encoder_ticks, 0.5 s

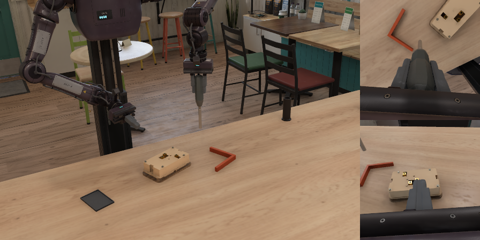R joints 15 31 -100 93 65 -19 -147, 376 -18 929, 88 33 -34, 35 -94 0, 0. L joints 98 43 -113 96 -72 4 -73, 497 217 1077, 0 -1 -100, -59 -81 0, 31. Torso joints 923. Base. Camera 1922 -488 1662, -84 36 -41, 42 91 -5
2217,2399,907,3102,2784,1828,378,0,3159,2535,768,3138,1232,2091,1212,31,923,0,0,2048

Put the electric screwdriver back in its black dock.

2217,2397,907,3102,2785,1828,376,0,3161,2539,768,3142,1232,2090,1212,0,923,-10,82,2095
